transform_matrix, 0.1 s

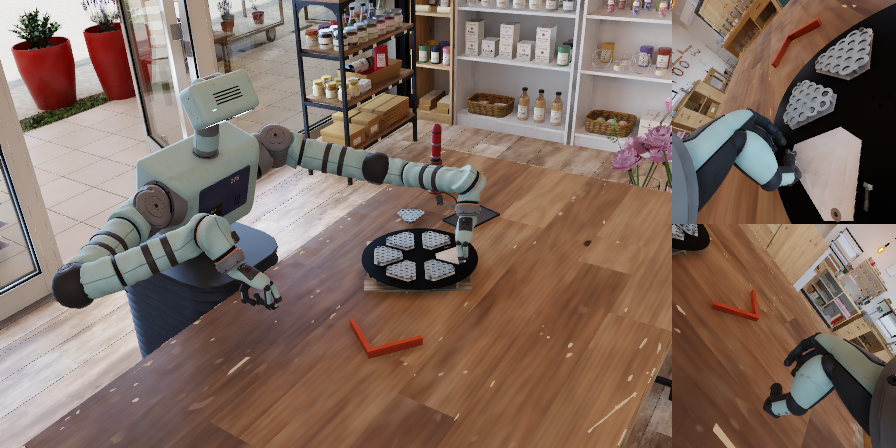R 504 -260 147, 0 0 -100, 98 18 0, 18, tips 14 18 91, 14 60 92, 5 36 62. L 698 288 38, -2 3 -100, -45 89 4, 8, tips 14 -25 91, 15 -54 92, 5 -36 62. Base. Camera 1402 -1101 1007, -55 68 -48, 80 59 -7
right matrix: -0.175 0.985 0.002 0.504 0.985 0.175 0.001 -0.260 0.001 0.002 -1.000 0.147; gripper: 0.018; thumb: 0.014 0.018 0.091; index: 0.014 0.060 0.092; middle: 0.005 0.036 0.062
left matrix: -0.894 -0.447 -0.015 0.698 -0.447 0.894 0.032 0.288 0.000 0.035 -0.999 0.038; gripper: 0.008; thumb: 0.014 -0.025 0.091; index: 0.015 -0.054 0.092; middle: 0.005 -0.036 0.062
base: 0.000 0.000 0.000

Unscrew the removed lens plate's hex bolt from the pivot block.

right matrix: -0.175 0.985 0.002 0.504 0.985 0.175 0.002 -0.259 0.002 0.002 -1.000 0.147; thumb: 0.013 0.018 0.091; middle: 0.005 0.036 0.063
left matrix: -0.893 -0.450 -0.016 0.698 -0.450 0.892 0.034 0.288 0.000 0.038 -0.999 0.038; gripper: 0.007; thumb: 0.014 -0.027 0.091; index: 0.015 -0.052 0.092; middle: 0.005 -0.037 0.062
